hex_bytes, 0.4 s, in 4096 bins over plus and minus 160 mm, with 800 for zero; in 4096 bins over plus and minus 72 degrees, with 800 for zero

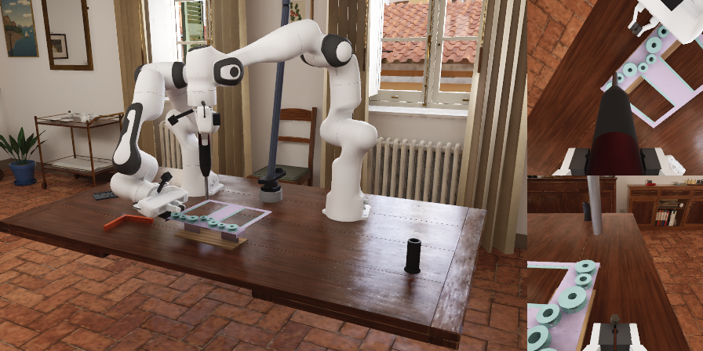R -287 530 1514, 87 19 -45, -46 0 -89, 2. L -191 292 1486, 1 100 0, -18 1 98, 37. Camera 669, 0 27 96, 100 1 0

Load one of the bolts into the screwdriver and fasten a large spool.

7FF7FF7FC7FF800800FFFB7498C7CB800800801A82
